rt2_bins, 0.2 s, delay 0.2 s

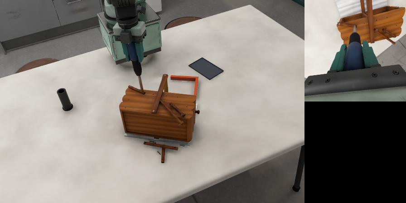R 442 -118 327, 9 1 -100, 62 78 6, 34. Camera 1240 -337 920, -67 22 -70, 39 92 -8

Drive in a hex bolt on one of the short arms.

0 125 122 128 128 129 131 254
